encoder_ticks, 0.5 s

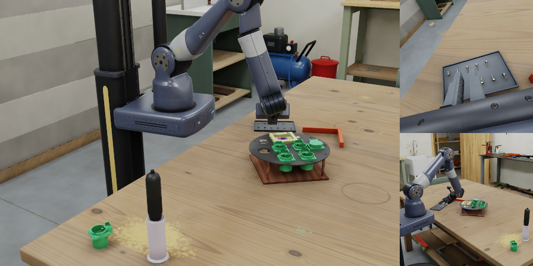R joints 12 56 100 54 72 21, 397 107 54, -23 83 -51, 96 28 2, 12. Torso joints 467. Base. Camera 809 -1482 652, -37 85 -38, 92 39 -2
2179,2690,3184,2661,2863,2287,12,467,0,0,2048

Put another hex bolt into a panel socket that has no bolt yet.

2175,2736,3168,2671,2852,2275,12,467,0,0,2048
